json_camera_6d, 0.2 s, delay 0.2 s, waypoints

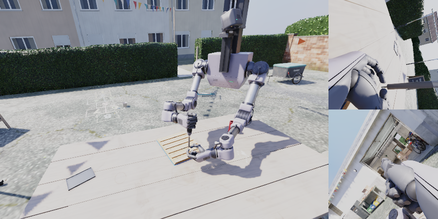R 209 45 843, 99 -9 -7, -4 32 -95, 0, tips 54 100 78, 21 35 63, 5 32 59, -11 29 52, -26 34 64. L 152 241 932, -70 -34 63, 64 -69 34, 3, tips 15 -34 108, 22 -59 109, 5 -44 74, -11 -40 66, -27 -37 59. Base. Camera 734, -5 -91 -41
{"right": {"position": [0.209, 0.045, 0.843], "rotation": [-0.107, -0.943, -0.315, -0.039, 0.320, -0.947], "gripper": 0.000, "thumb": [0.054, 0.100, 0.078], "index": [0.021, 0.035, 0.063], "middle": [0.005, 0.032, 0.059], "ring": [-0.011, 0.029, 0.052], "little": [-0.026, 0.034, 0.064]}, "left": {"position": [0.152, 0.241, 0.932], "rotation": [-0.314, -0.643, -0.699, 0.644, -0.685, 0.341], "gripper": 0.003, "thumb": [0.015, -0.034, 0.108], "index": [0.022, -0.059, 0.109], "middle": [0.005, -0.044, 0.074], "ring": [-0.011, -0.040, 0.066], "little": [-0.027, -0.037, 0.059]}, "base": [0.000, 0.000, 0.000]}

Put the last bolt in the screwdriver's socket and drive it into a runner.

{"right": {"position": [0.211, 0.043, 0.853], "rotation": [-0.102, -0.944, -0.314, -0.038, 0.319, -0.947], "gripper": 0.000, "thumb": [0.054, 0.100, 0.078], "index": [0.021, 0.037, 0.061], "middle": [0.005, 0.036, 0.056], "ring": [-0.011, 0.031, 0.050], "little": [-0.026, 0.035, 0.062]}, "left": {"position": [0.171, 0.243, 0.936], "rotation": [-0.300, -0.683, -0.666, 0.661, -0.652, 0.372], "gripper": 0.002, "thumb": [0.016, -0.034, 0.108], "index": [0.022, -0.059, 0.109], "middle": [0.005, -0.044, 0.074], "ring": [-0.011, -0.040, 0.066], "little": [-0.027, -0.037, 0.059]}, "base": [0.000, 0.000, 0.000]}
